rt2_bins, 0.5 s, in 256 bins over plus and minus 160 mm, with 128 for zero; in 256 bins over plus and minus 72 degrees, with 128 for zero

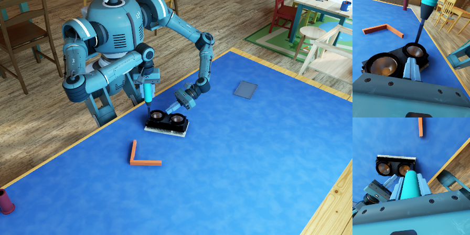R 358 -113 195, 2 1 -100, -69 -73 -2, 33. L 394 -21 67, -25 -88 -40, -96 28 -1, 0. Base. Camera 1230 -883 1056, -51 56 -65, 73 68 2

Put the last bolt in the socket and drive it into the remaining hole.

0 128 128 128 128 128 128 255 128 128 128 128 128 128 255 128 128 128
